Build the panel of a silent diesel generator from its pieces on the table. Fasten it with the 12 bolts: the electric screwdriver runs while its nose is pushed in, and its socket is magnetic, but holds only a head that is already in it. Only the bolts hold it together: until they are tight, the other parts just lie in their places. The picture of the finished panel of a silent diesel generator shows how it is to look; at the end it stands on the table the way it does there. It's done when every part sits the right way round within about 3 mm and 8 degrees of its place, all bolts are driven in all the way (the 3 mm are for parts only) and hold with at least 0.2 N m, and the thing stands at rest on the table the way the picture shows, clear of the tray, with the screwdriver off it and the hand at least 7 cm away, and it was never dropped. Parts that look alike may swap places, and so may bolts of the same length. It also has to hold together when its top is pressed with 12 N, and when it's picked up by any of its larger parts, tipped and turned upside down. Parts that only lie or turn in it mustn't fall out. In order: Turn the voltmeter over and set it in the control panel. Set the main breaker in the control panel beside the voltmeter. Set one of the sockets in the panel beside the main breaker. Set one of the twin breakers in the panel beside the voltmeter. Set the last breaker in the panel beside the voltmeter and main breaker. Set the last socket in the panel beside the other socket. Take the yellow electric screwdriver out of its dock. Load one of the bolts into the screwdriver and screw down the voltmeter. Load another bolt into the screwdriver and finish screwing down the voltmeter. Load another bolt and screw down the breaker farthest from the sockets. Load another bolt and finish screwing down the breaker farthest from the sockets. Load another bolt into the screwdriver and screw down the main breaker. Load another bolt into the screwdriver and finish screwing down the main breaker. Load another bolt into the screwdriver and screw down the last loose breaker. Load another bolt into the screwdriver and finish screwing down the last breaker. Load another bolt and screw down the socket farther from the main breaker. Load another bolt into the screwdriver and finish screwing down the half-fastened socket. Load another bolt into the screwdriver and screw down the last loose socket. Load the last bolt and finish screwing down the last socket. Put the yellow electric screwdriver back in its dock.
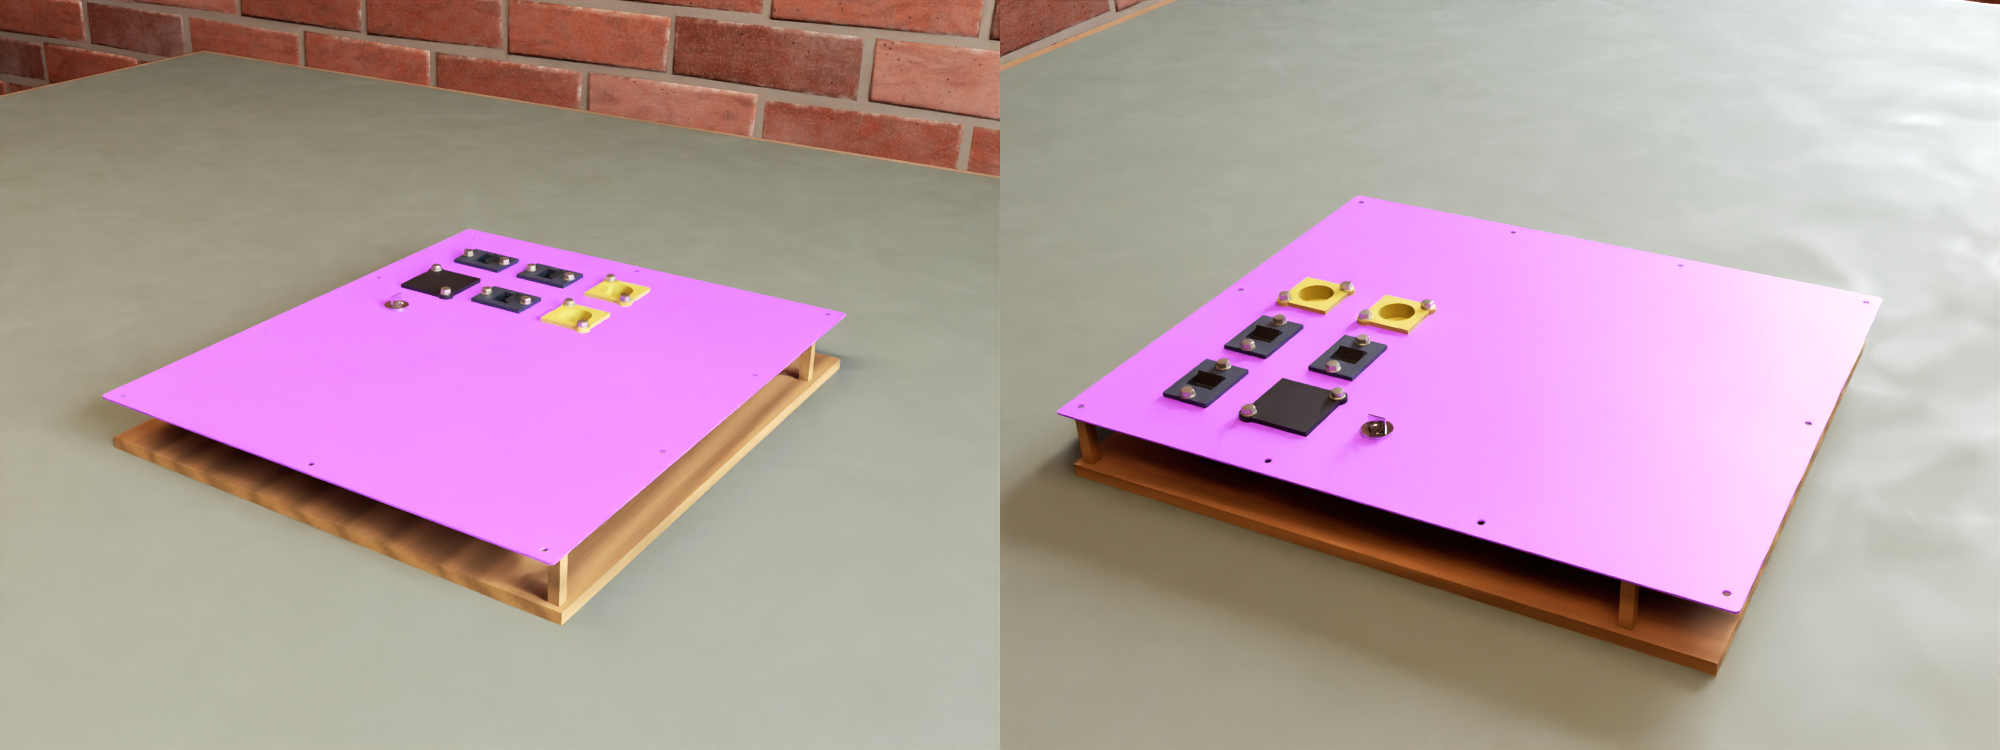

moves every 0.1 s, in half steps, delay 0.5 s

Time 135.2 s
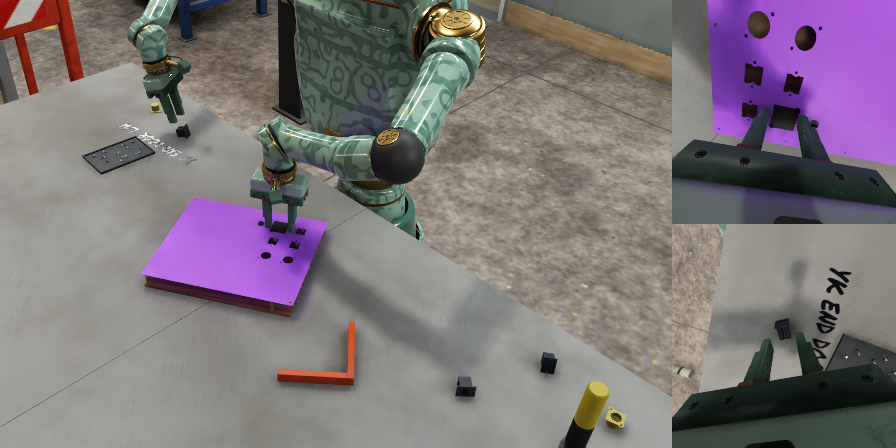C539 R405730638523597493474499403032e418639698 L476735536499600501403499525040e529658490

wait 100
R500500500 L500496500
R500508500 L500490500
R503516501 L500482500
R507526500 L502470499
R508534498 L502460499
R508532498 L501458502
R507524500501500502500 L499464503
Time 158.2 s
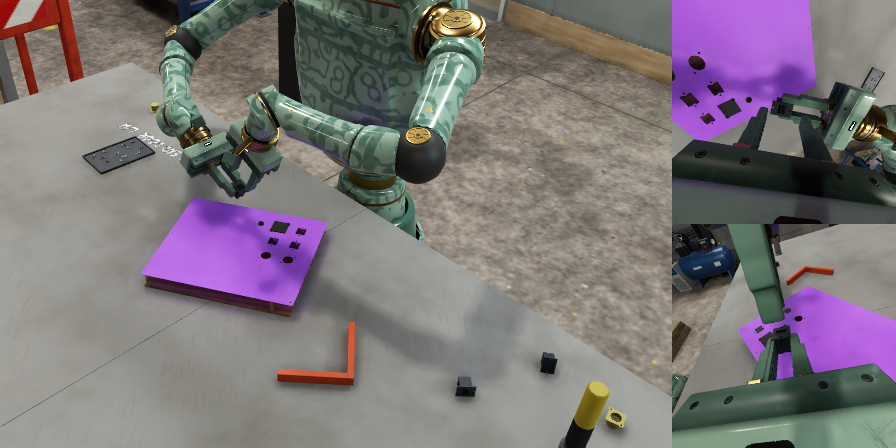C539 R455715541564542436429500429018e412683647 L457705539471590532437457564045e536655486

L498508504
L498502501
hold
hold
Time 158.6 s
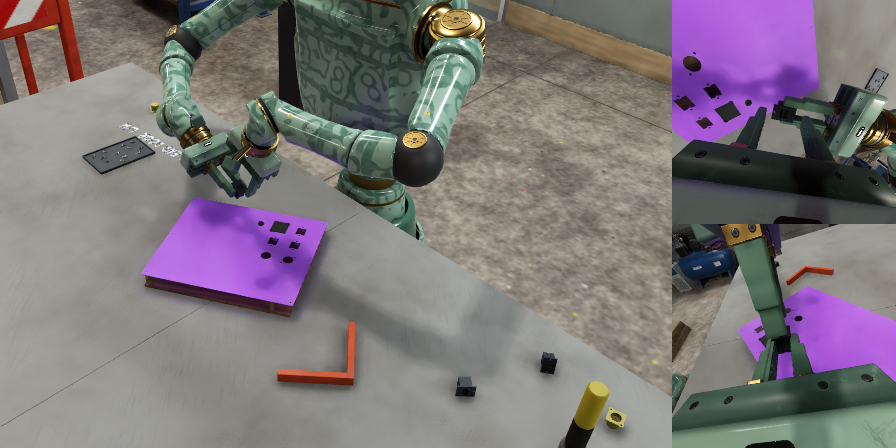C539 R455715541564542436429500429018e412683647 L456709540470590531437457565048e536657487

hold
hold
hold
hold
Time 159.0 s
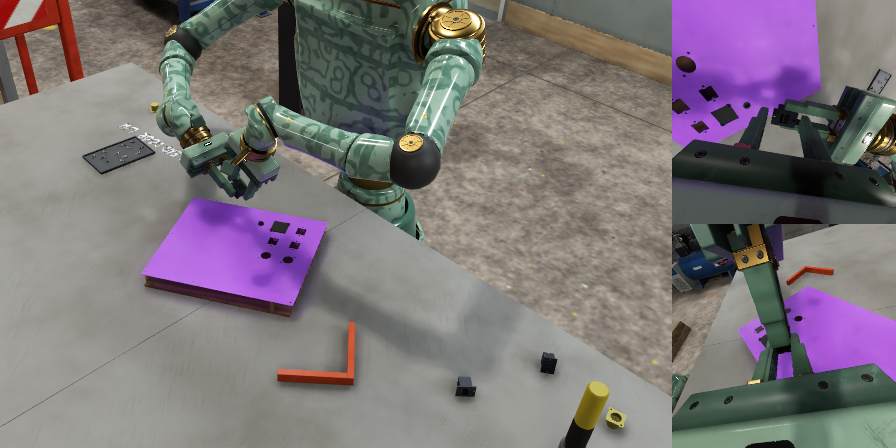C539 R455715541564542436429500429018e412683647 L455712540470590531437457565044e535659488

hold
hold
hold
hold
hold
hold
L501500502500500500460
L501500502500500500460
L502500499500500500468
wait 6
